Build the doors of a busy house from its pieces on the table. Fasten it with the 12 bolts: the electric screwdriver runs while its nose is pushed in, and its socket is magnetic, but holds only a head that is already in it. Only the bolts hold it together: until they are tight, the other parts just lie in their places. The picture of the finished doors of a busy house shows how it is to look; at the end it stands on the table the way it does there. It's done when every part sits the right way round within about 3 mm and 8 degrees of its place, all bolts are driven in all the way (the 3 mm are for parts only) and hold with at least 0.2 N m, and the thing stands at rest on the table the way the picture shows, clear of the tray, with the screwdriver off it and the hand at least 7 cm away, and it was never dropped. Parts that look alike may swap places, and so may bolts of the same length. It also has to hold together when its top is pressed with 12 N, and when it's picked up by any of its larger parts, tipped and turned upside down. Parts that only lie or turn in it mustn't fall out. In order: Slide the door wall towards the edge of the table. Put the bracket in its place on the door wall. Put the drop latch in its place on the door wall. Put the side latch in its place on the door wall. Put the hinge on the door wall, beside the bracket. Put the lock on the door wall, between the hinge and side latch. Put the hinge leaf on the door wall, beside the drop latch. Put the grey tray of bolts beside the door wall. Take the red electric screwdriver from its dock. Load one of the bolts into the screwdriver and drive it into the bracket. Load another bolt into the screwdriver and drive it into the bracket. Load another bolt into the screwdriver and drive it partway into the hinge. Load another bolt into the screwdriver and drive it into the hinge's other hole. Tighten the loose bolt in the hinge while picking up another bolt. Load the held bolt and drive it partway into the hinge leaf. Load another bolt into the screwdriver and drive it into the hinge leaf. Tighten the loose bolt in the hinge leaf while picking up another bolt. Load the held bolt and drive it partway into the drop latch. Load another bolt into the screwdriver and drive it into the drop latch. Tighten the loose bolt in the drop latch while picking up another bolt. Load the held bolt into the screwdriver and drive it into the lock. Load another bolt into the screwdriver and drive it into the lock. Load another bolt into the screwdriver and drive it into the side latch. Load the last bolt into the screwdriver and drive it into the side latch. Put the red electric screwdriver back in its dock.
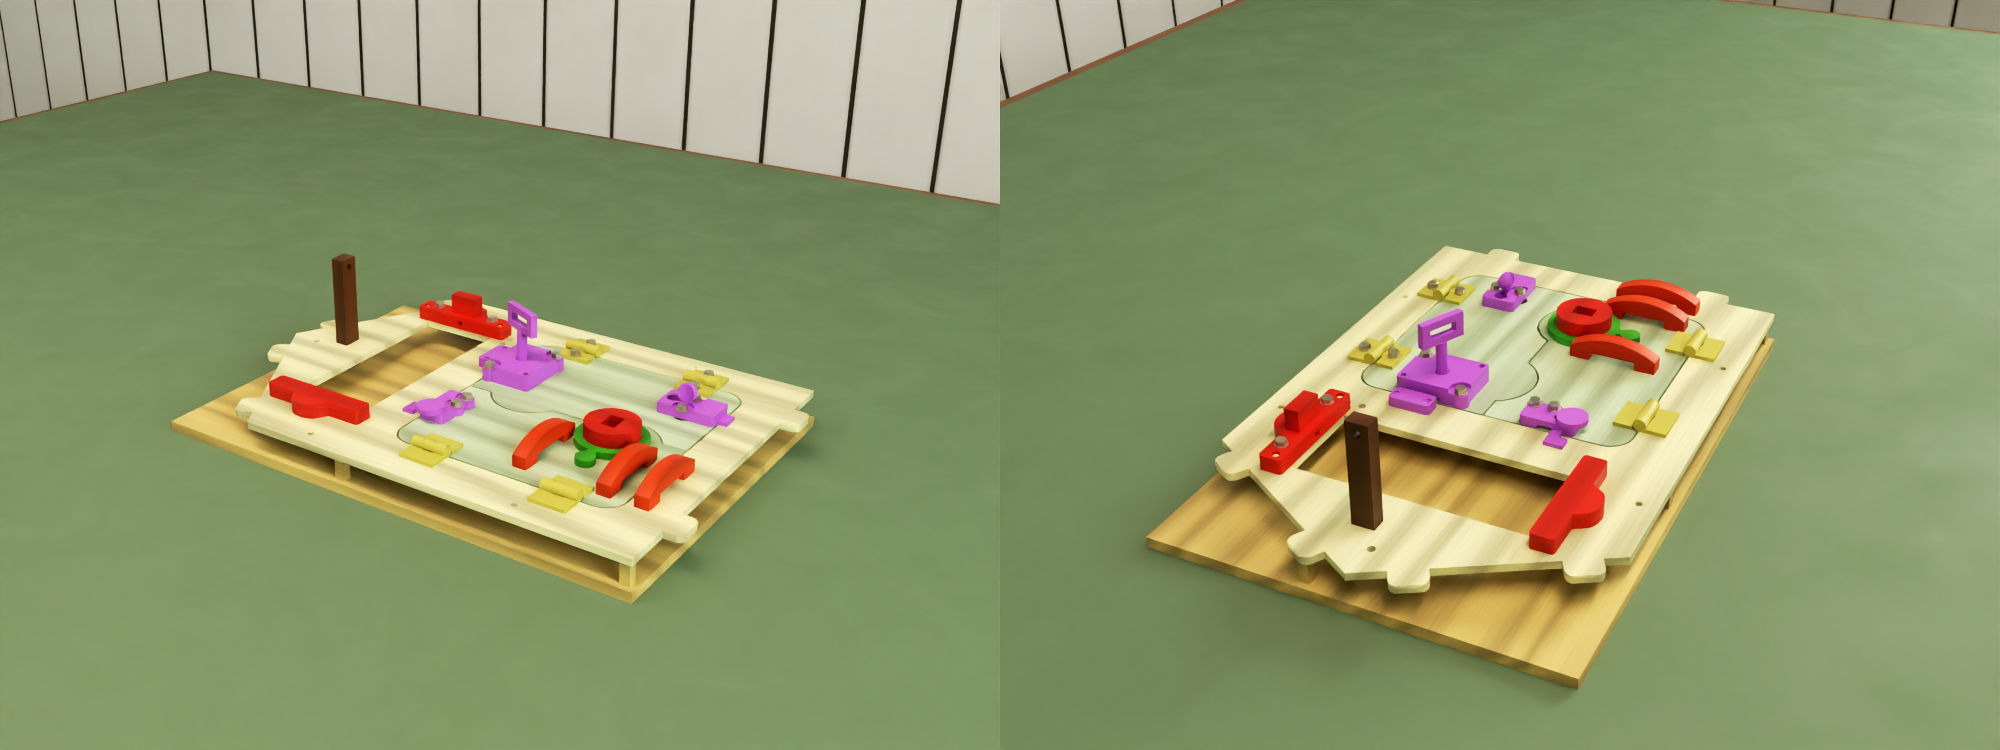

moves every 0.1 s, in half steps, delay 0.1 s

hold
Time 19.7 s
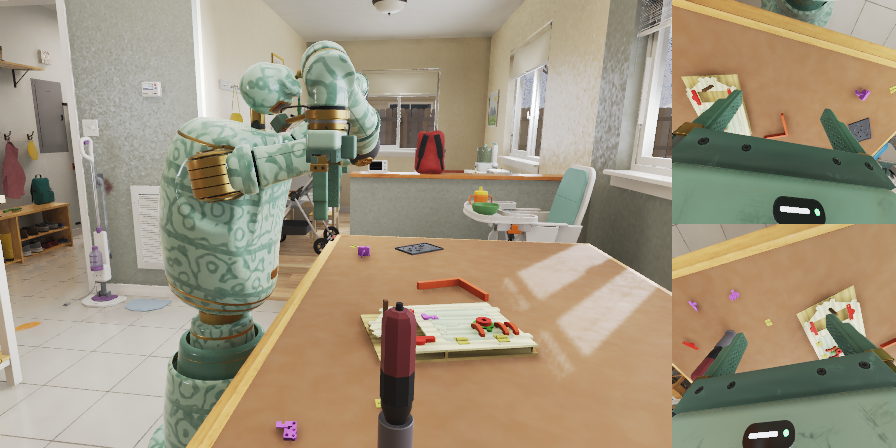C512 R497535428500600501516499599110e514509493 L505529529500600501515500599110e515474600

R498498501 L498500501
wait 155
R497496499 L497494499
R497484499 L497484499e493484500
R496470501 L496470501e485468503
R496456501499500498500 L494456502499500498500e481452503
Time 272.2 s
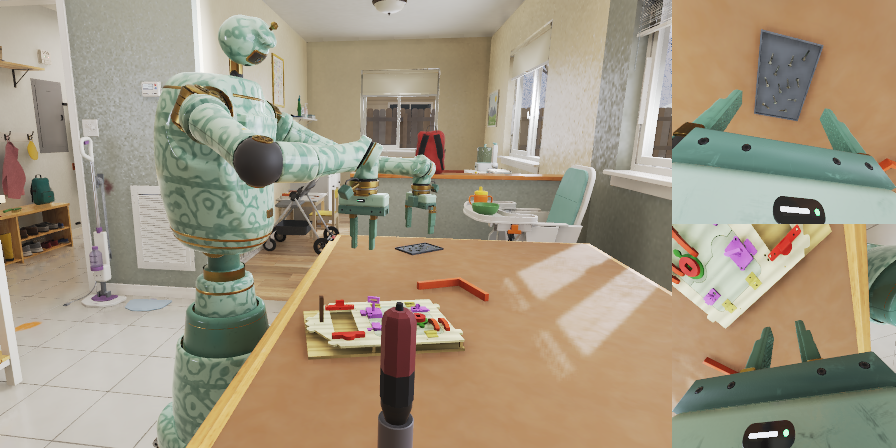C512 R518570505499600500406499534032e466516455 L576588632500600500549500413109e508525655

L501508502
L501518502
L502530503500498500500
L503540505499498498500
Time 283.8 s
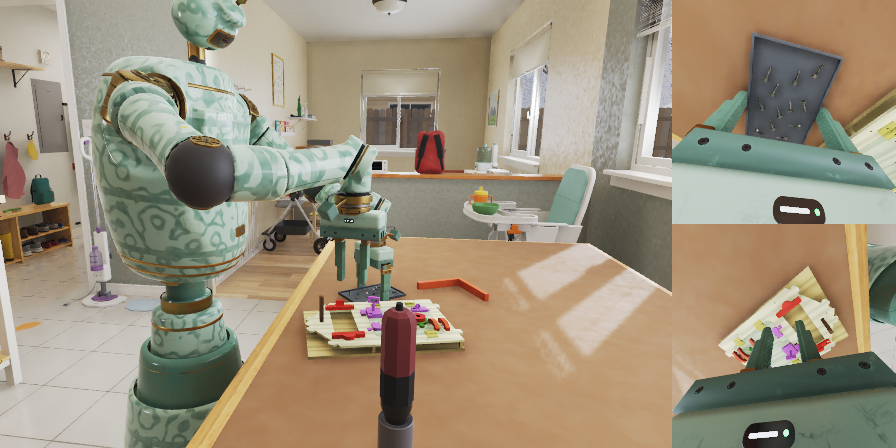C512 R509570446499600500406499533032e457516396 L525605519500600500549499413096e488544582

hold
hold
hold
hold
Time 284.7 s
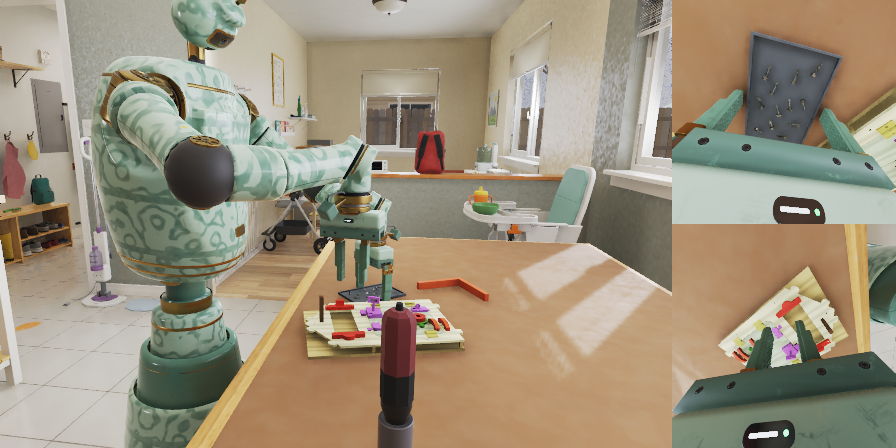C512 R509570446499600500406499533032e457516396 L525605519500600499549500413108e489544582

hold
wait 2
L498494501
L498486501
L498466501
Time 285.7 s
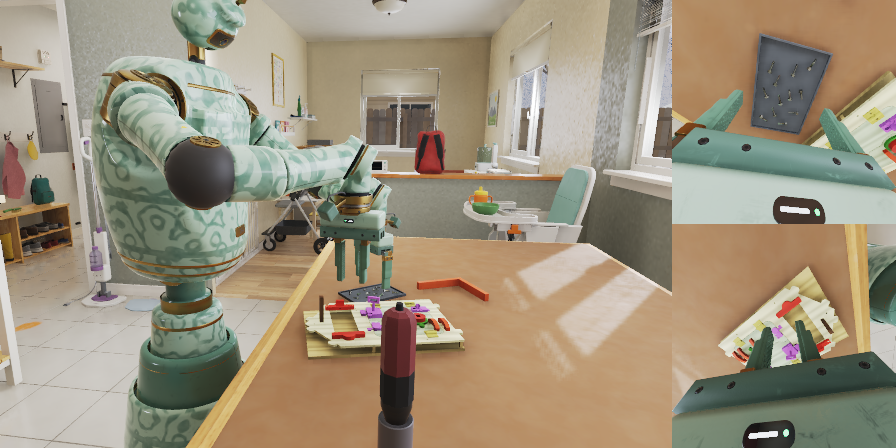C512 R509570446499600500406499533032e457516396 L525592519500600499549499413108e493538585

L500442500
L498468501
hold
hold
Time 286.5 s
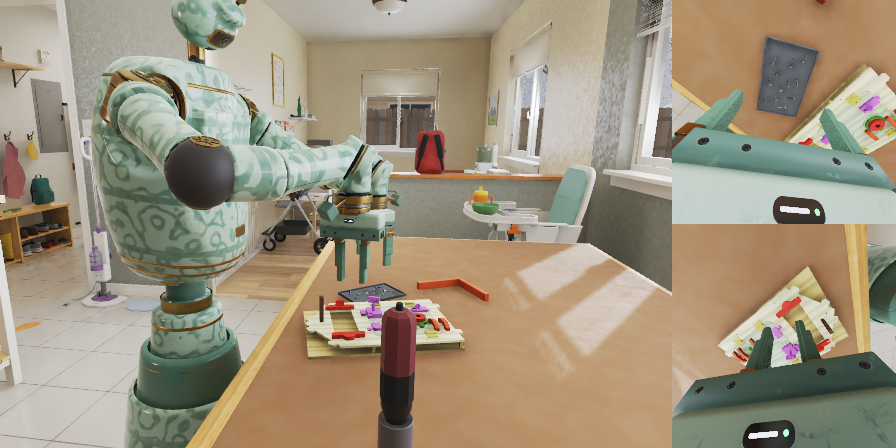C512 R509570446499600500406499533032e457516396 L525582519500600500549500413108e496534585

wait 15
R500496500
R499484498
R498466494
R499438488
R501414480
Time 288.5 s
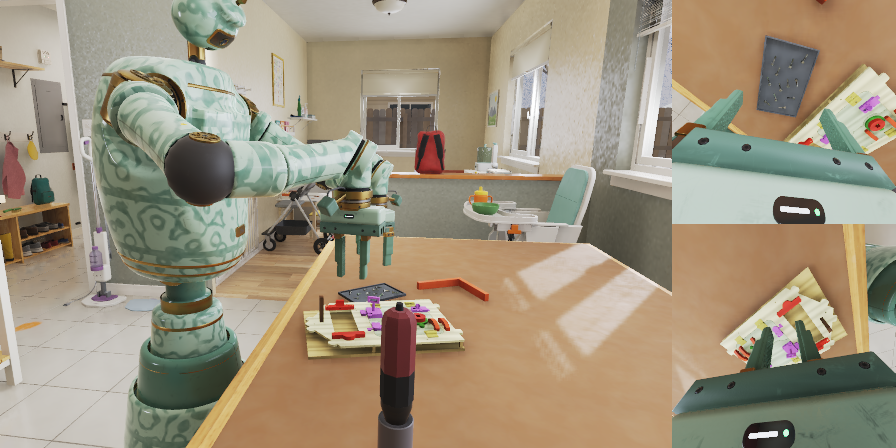C512 R509565445499600500406499533032e457512395 L525582519500600500549500413108e496534585

R502402474
R502404467500498500500
R502424448500496500500
R504448430499492503500
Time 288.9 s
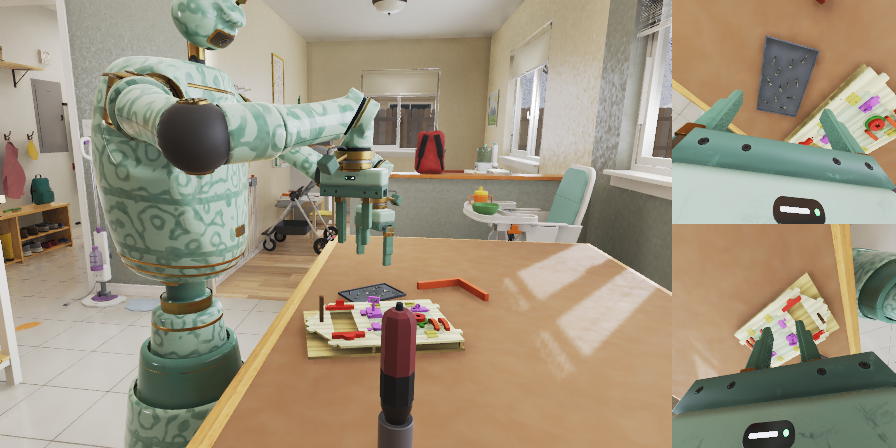C512 R510548440500600500405500533032e456503392 L525582519500600500549500413108e496534585

R506472409499490503500
R510488397500488500500
R509498388500486500500
R511500387500486500522
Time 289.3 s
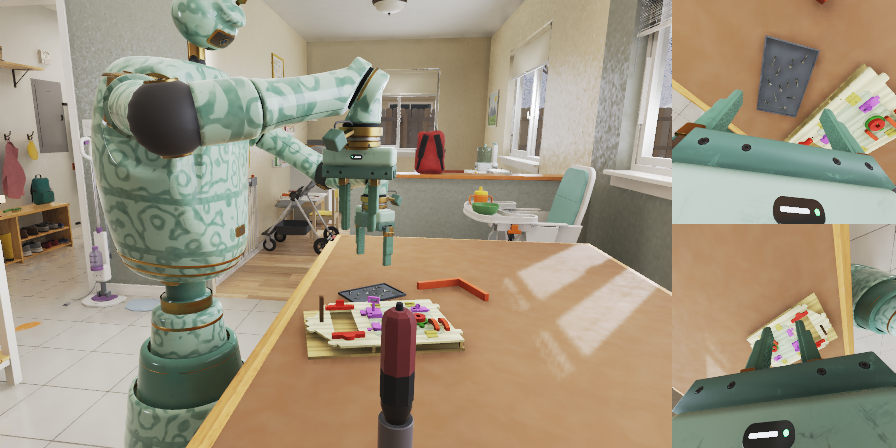C512 R511541420499600500403499525032e447499386 L525582519500600500549500413108e496534585

R511500387499486498500
R512498388499486498510
R512498388499486498500
R511498391499486498500
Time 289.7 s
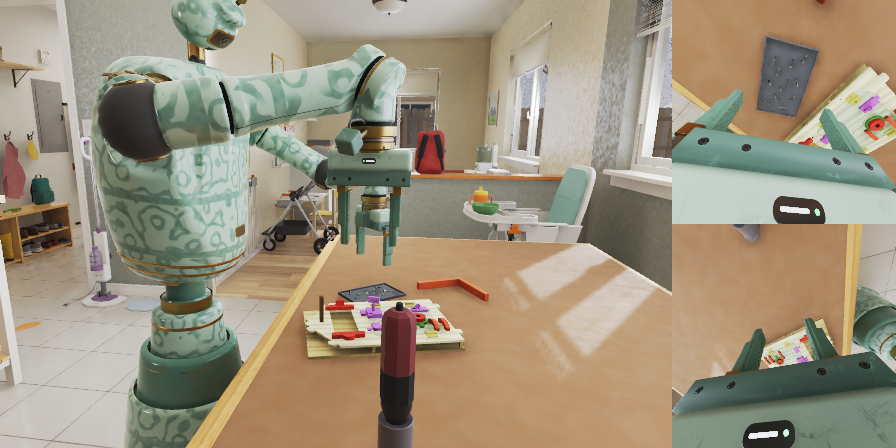C512 R513541399499600500401499516056e443500384 L525582519500600500549500413108e496534585

R512500388497486499500
R514500387497486499500
R511500394499488498500
R509500405499488498500
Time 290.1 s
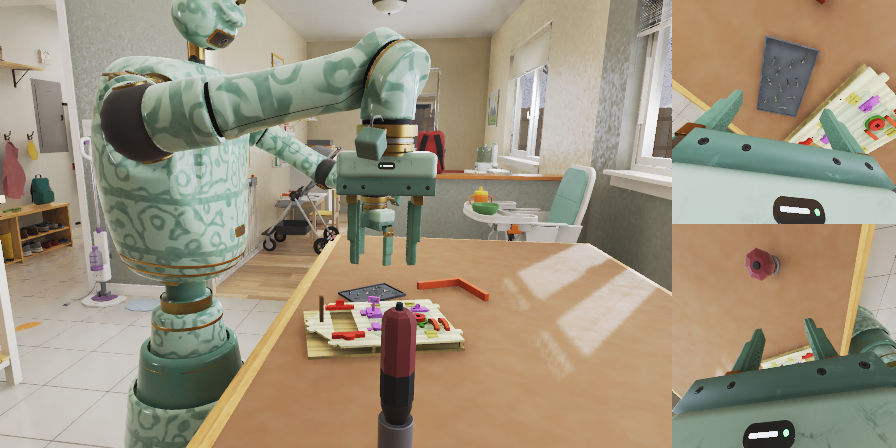C512 R516541376499600501400499505056e445500385 L525582519500600500549500413108e496534585

R506500431497490499500
R506500455
R503500479
hold
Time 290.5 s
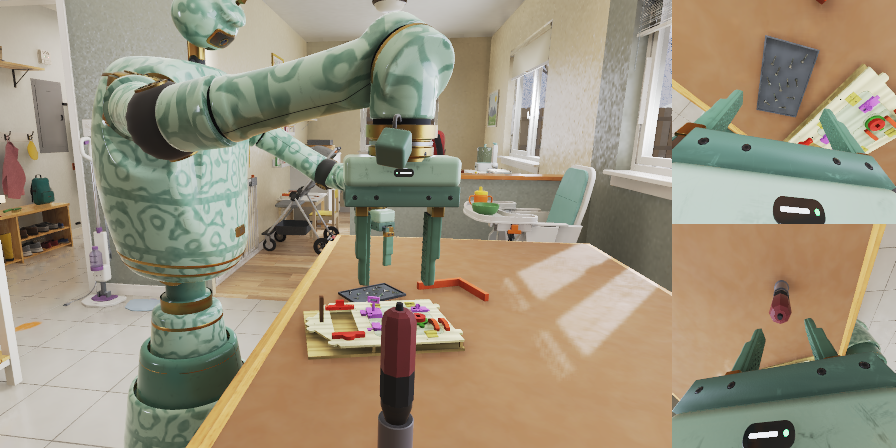C512 R517541360499600501400499499056e451500388 L525582519500600500549500413108e496534585

R500498500
hold
hold
hold
hold
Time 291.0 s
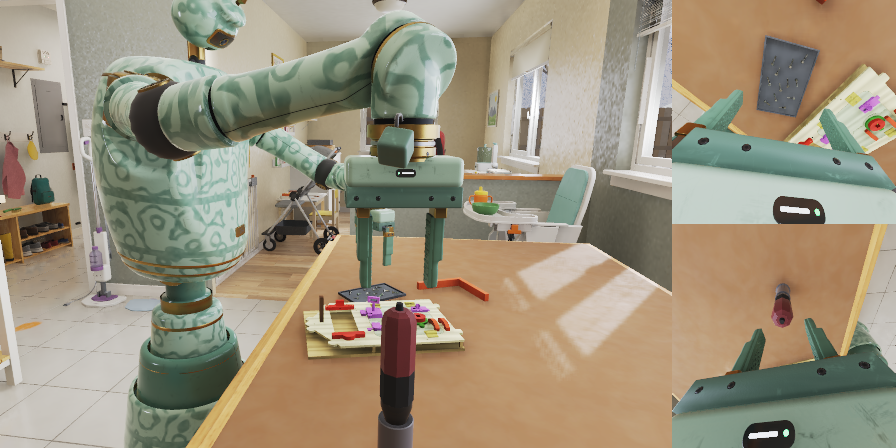C512 R517541360499600500400499499056e451500388 L525582519500600500549500413108e496534585

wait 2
R500502500500494500500
R501512497500482500500
R501528497499476498500
R501546497499476498500
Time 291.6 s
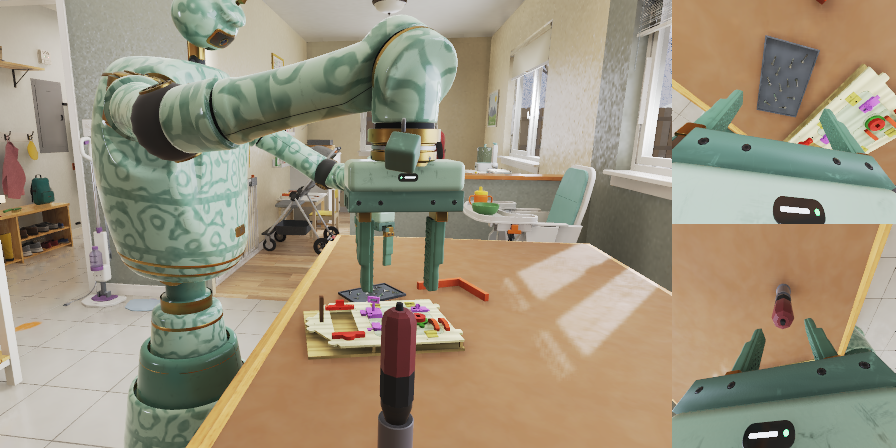C512 R517543360499600500400499491056e451500388 L525582519500600500549500413108e496534585

R501556497500482500500
R501562497500490500500
R502560499
R500550500
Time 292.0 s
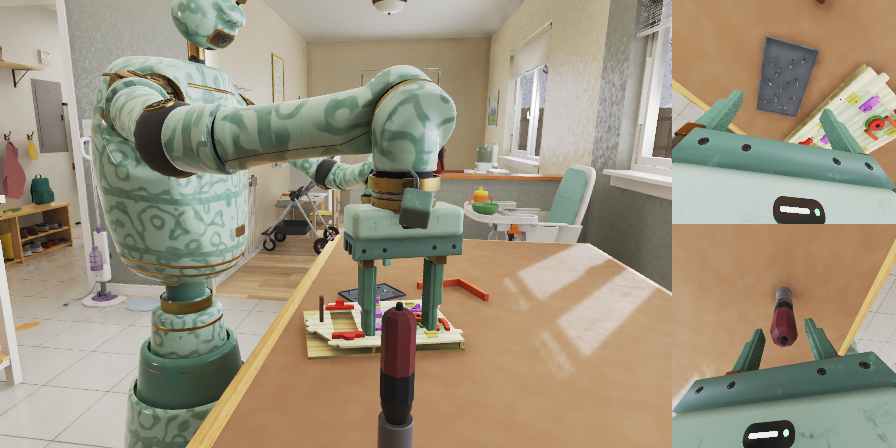C512 R518557359499600499402499480056e451506389 L525582519500600500549500413108e496534585

R498536501
R497522499
R499512498
hold
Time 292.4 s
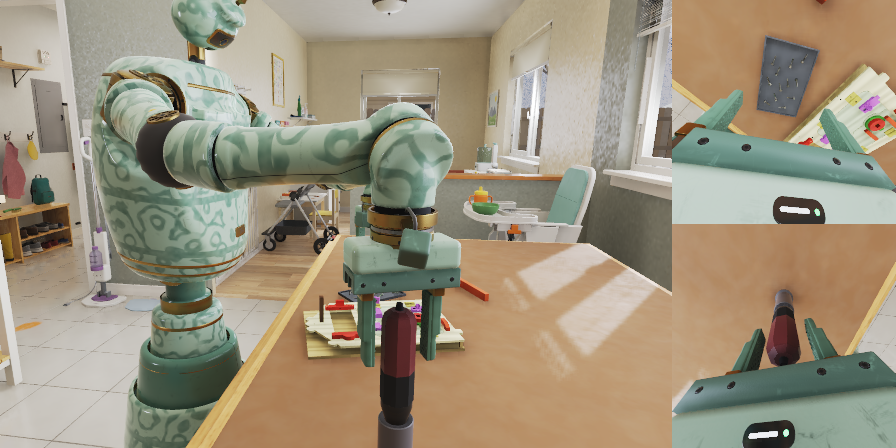C512 R517562359499600499402499480056e451508390 L525582519500600500549500413108e496534585

hold
R498498501500500500460
R498500501500500500460
R500500500500500500460
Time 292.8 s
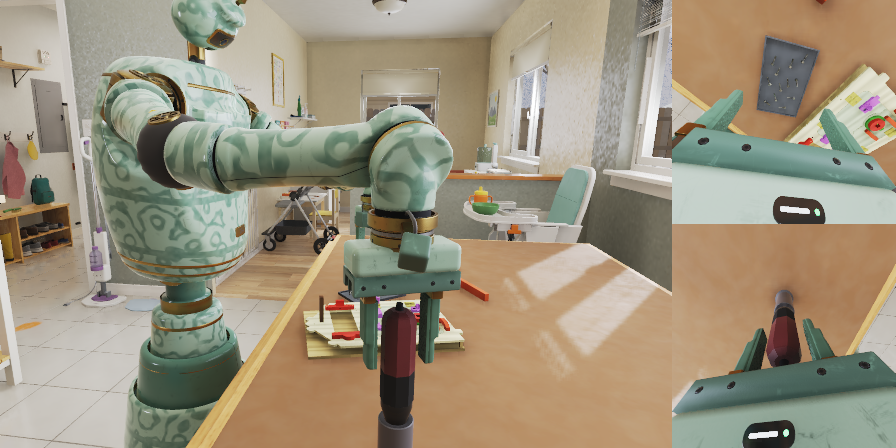C512 R518563359500600499402499480036e451509390 L525582519500600500549500413108e496534585

R500500500500500500490
R500500500500500500490
R500500500500500500490
hold
R500498500
R500496500
R500486500
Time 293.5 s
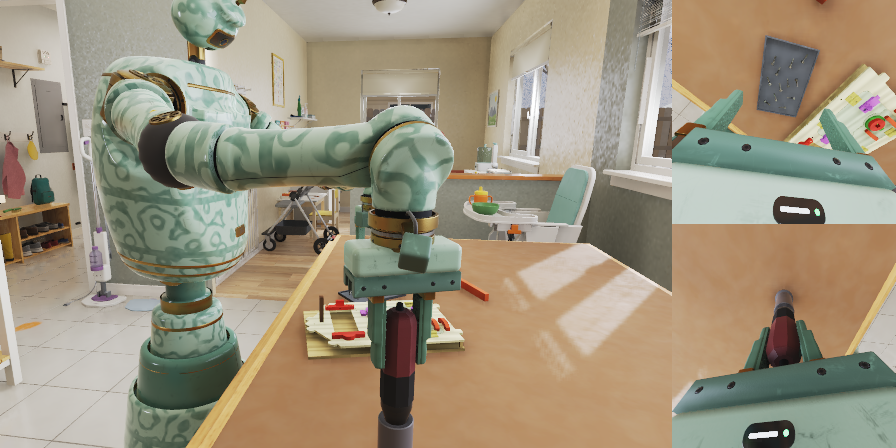C512 R518563359499600500402499480034e452509390 L525582519500600500549500413108e496534585

R501474502499500498500
R501450502
R497428499
R497416499
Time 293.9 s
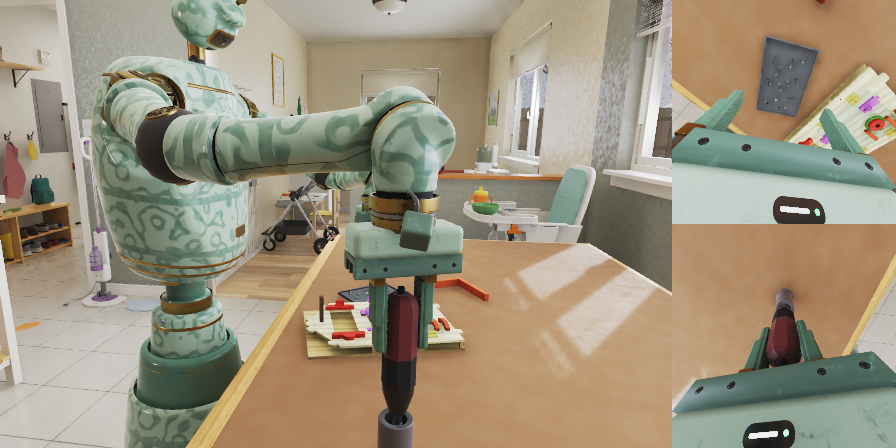C512 R518554359500600499402500480034e451506389 L525582519500600500549500413108e496534585

R497414499
R498414501
R500412500
R500422500
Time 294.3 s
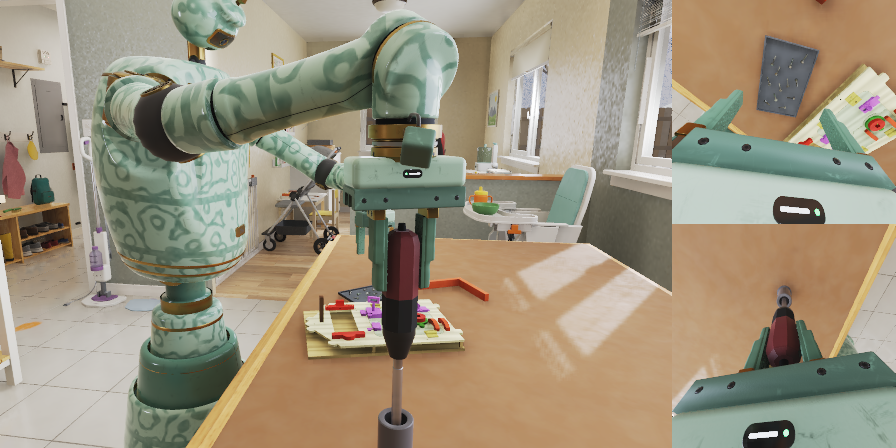C512 R517539359500600499402500480034e452500388 L525582519500600500549500413108e496534585

R500436500
R500462500
hold
R498494501
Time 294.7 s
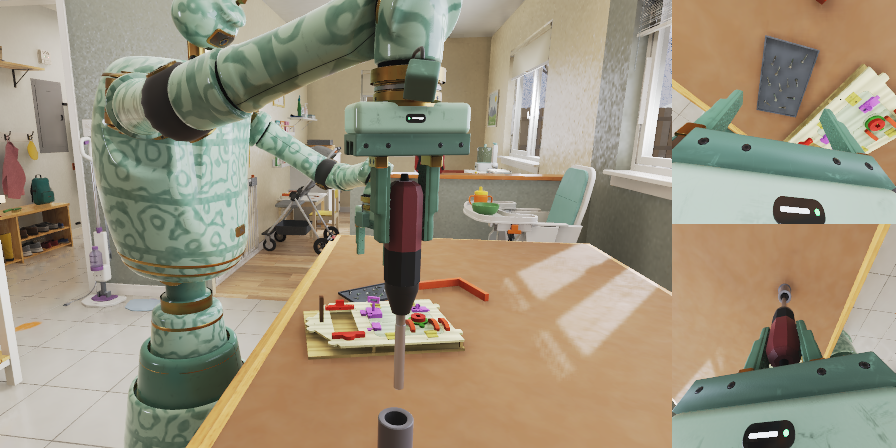C512 R518529359500600499402500480034e454494389 L525582519500600500549500413108e496534585

hold
hold
hold
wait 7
R499496506 L498500501500504500500
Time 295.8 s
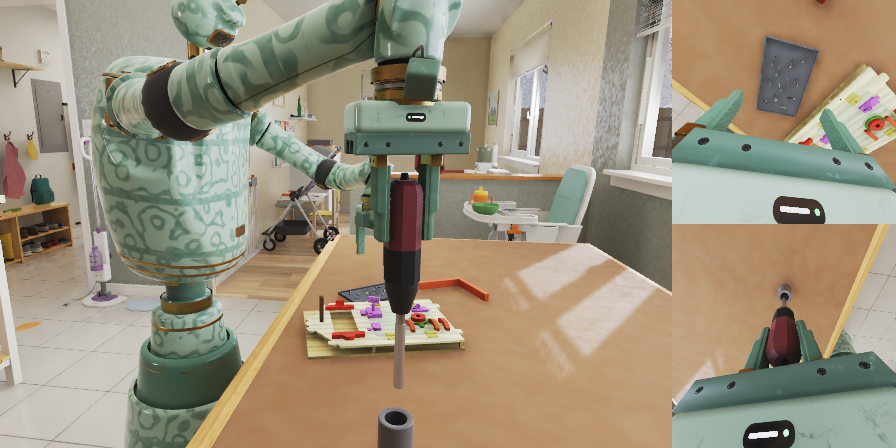C512 R518529359500600499402500480034e454494389 L525582519500600500549500413108e496534585

R499496517500502500500 L498506497500514500500
R500496536 L496514493500530500460
R499496563500504500500 L493524490500552500460
R497496589500504500500 L491532487499570498460
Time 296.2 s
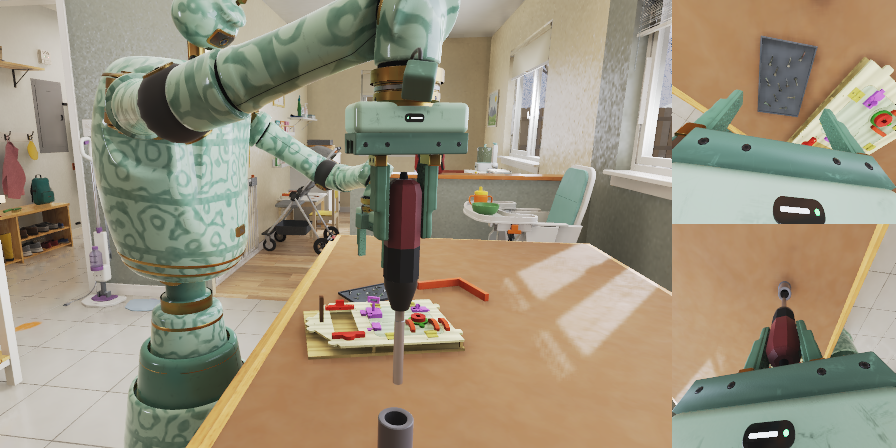C512 R518529362500600499402500481034e453495388 L525583519499600500539500408103e495535585

R495496607503506501500 L490538485499582498460
R495496614503506501500 L487542485501590497460
R496496613503506501500 L487542485501592497471e481526482
R496496613503506501500 L488542486500588500500
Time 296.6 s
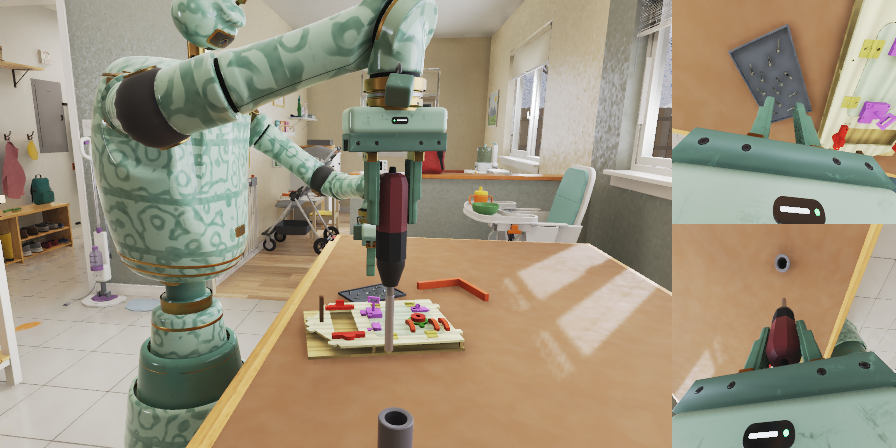C512 R517529385500600499401500486034e447496385 L522592515500600500476500403013e492541580

R496496613503506501500 L491540487500576500500
R498496615500506500500 L493536490499558498500
R500494615502506499500 L494526494499536498500
R500492615503506501500 L497514499499518498500
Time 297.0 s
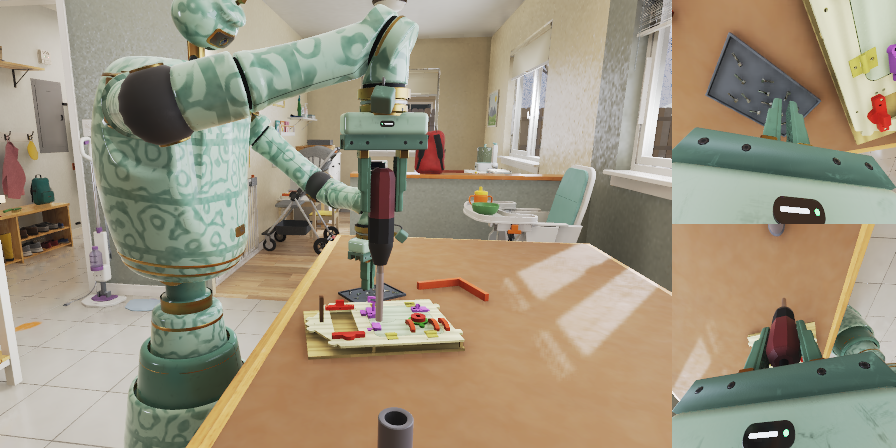C512 R517529405500600500401500490034e449495386 L521600513500600500435500424008e490543578

R498492615503506501500 L498506501
R496492616500506500500
R494494617500506500500 L500498500500500500500
R494496613503506501500
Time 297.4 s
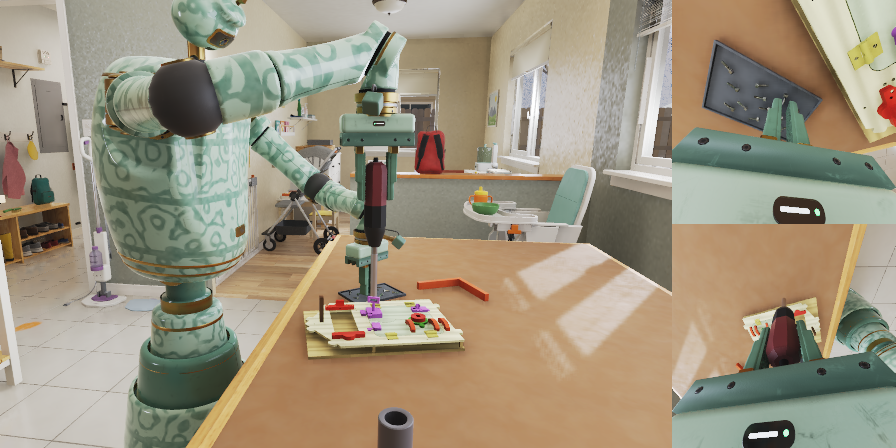C512 R517528432500600500400500495034e460492393 L521602513500600500429500429008e489544577

R495496607503506501500e548496540 L500498500
R495496593
R497494567500502500500
R497494538
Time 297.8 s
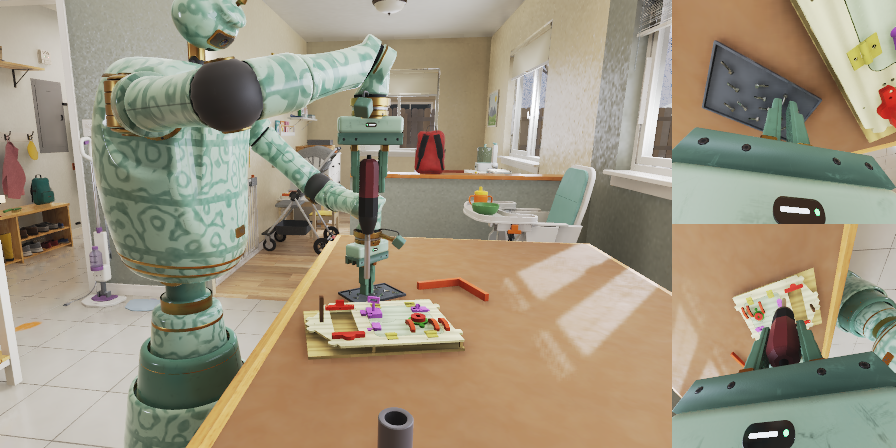C512 R516529450499600501400499498034e467491399 L521602513500600500429500430008e489544577

R496496515
R498496504
hold
hold
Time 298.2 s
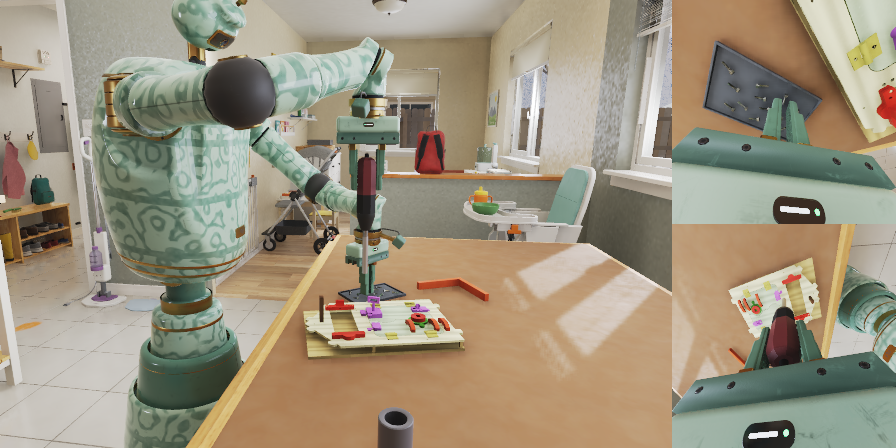C512 R516528455499600501400499498034e469490401 L521602513500600500429500430008e489544577

hold
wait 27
L498502501500506500500
L497504502500514500500
L498506504500520500500
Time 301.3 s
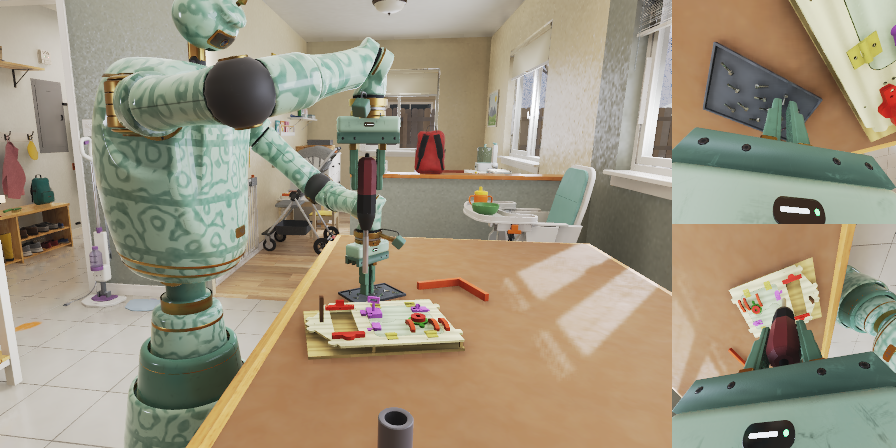C512 R516528455499600501400499498034e469490401 L521602513500600500427500432008e489544578

L498506504498522501500
L498506504498516501500
L498508501
L500508500
